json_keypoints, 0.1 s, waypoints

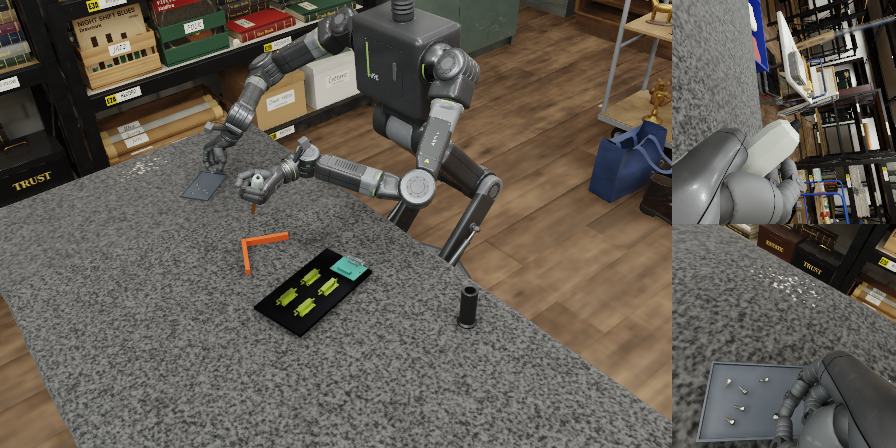R 514 -321 49, 30 18 -94, 18 -97 -13, 0, tips 18 40 106, 19 52 108, 7 45 63, -10 43 56, -22 42 51. L 637 51 260, 82 -51 26, -57 -73 38, 0, tips 35 -65 102, 20 -40 65, 5 -38 65, -9 -35 61, -22 -33 58. Base. Camera 1222 1295 1155, -46 -64 -61, -78 62 -5
{"right": {"points": [478.8, -342.6, 161.9, 512.6, -310.8, 50.8, 516.2, -330.3, 48.1], "thumb": [17.8, 39.8, 106.1], "index": [19.3, 51.6, 107.8], "middle": [6.7, 44.7, 63.2], "ring": [-9.9, 43.1, 55.7], "little": [-22.3, 41.9, 50.8]}, "left": {"points": [538.2, 112.4, 228.2, 630.8, 44.0, 263.5, 642.3, 58.6, 256.0], "thumb": [34.5, -64.6, 101.9], "index": [20.0, -40.0, 65.0], "middle": [5.4, -38.3, 65.4], "ring": [-9.2, -34.5, 60.9], "little": [-21.9, -32.8, 58.2]}, "base": [0.0, 0.0, 0.000]}

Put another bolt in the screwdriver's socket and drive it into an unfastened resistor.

{"right": {"points": [486.2, -340.4, 155.5, 517.5, -285.1, 53.2, 526.4, -302.4, 48.5], "thumb": [19.8, 52.7, 98.1], "index": [21.8, 39.6, 98.9], "middle": [6.6, 44.7, 63.1], "ring": [-10.0, 43.3, 55.5], "little": [-21.7, 42.0, 51.6]}, "left": {"points": [537.9, 112.9, 229.3, 630.8, 44.5, 264.2, 642.2, 59.1, 256.6], "thumb": [34.3, -64.9, 102.0], "index": [21.1, -47.2, 57.7], "middle": [4.6, -47.2, 60.2], "ring": [-11.0, -42.6, 54.9], "little": [-21.4, -40.7, 48.3]}, "base": [0.3, -0.9, 0.000]}
